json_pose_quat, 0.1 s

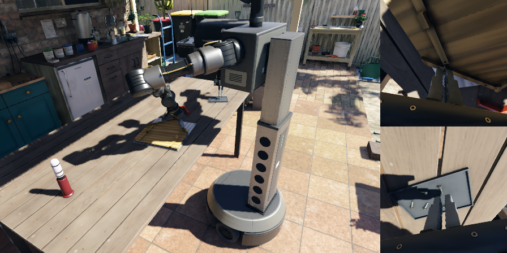R 426 -303 34, -16 27 -95, -86 -51 0, 7. L 340 261 64, -7 -36 -93, 97 -24 1, 6. Base. Camera -474 1141 767, 56 -65 -51, -78 -63 -4
{"right": {"position": [0.426, -0.303, 0.034], "rotation": [0.078, -0.859, 0.486, 0.139], "gripper": 0.007}, "left": {"position": [0.340, 0.261, 0.064], "rotation": [0.120, 0.773, 0.606, -0.142], "gripper": 0.006}, "base": [0.000, 0.000, 0.000]}

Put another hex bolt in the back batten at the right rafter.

{"right": {"gripper": 0.009}, "left": {"position": [0.340, 0.260, 0.061], "gripper": 0.000}}
